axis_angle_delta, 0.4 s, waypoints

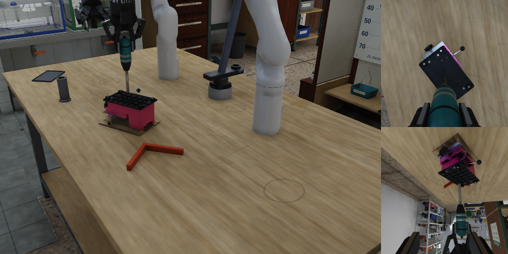R 433 -192 312, 22 84 -50, -97 26 0, 62. L 437 54 294, -2 -12 -99, -98 22 0, 36. Camera 906 1118 586, -50 -74 -46, -83 56 0

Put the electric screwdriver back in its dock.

right position: 0.0 0.0 0.0
left position: 1.7 -8.8 0.0; rotation: -0.96 0.22 -0.15 10.2; gripper: 2.7
